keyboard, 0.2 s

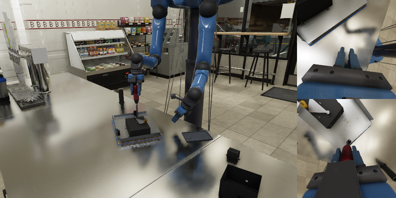R -93 416 1232, -6 98 -17, -94 0 33, 36. L 145 534 1083, -41 83 38, 57 -9 82, 16. Base. Camera 597, -1 35 94, 100 3 0

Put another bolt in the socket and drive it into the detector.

R> x36
